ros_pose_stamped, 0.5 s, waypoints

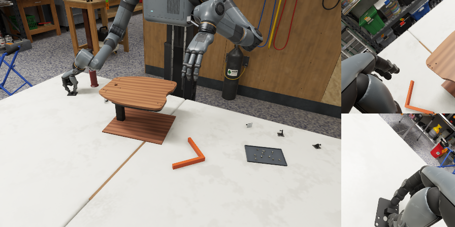R 472 -402 786, 0 0 -100, 21 -98 0, 5, tips 17 32 123, 25 61 125, 6 44 75, -13 40 67. L 511 325 1066, 0 0 -100, -100 0 0, 96, tips 17 13 122, 29 -106 123, 6 -107 125, -18 -107 121. Base. Camera 1301 622 1406, -76 -37 -54, -45 89 2
right_pose: {position: {x: 0.4724, y: -0.4023, z: 0.7856}, orientation: {x: 0.994, y: 0.105, z: -0.002, w: 0.002}}
right_gripper: {position: 0.0046}
right_thumb: {thumb_x: 0.0168, thumb_y: 0.0315, thumb_z: 0.1234}
right_index: {index_x: 0.0248, index_y: 0.0615, index_z: 0.1246}
right_middle: {middle_x: 0.0056, middle_y: 0.0438, middle_z: 0.0750}
right_ring: {ring_x: -0.0131, ring_y: 0.0404, ring_z: 0.0666}
left_pose: {position: {x: 0.5114, y: 0.3247, z: 1.0661}, orientation: {x: 0.706, y: -0.708, z: 0.000, w: 0.002}}
left_gripper: {position: 0.0960}
left_thumb: {thumb_x: 0.0168, thumb_y: 0.0126, thumb_z: 0.1220}
left_index: {index_x: 0.0291, index_y: -0.1060, index_z: 0.1235}
left_middle: {middle_x: 0.0056, middle_y: -0.1069, middle_z: 0.1246}
left_ring: {ring_x: -0.0180, ring_y: -0.1070, ring_z: 0.1210}
base: {forward: 0.0000, left: 0.0000, turn_left: 0.000}

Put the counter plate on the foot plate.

right_pose: {position: {x: 0.4726, y: -0.4022, z: 0.7807}, orientation: {x: 0.994, y: 0.105, z: -0.002, w: 0.002}}
right_gripper: {position: 0.0049}
right_thumb: {thumb_x: 0.0167, thumb_y: 0.0317, thumb_z: 0.1236}
right_index: {index_x: 0.0247, index_y: 0.0618, index_z: 0.1248}
right_middle: {middle_x: 0.0056, middle_y: 0.0438, middle_z: 0.0746}
right_ring: {ring_x: -0.0132, ring_y: 0.0397, ring_z: 0.0664}
left_pose: {position: {x: 0.5115, y: 0.3248, z: 1.0660}, orientation: {x: 0.706, y: -0.708, z: -0.001, w: 0.002}}
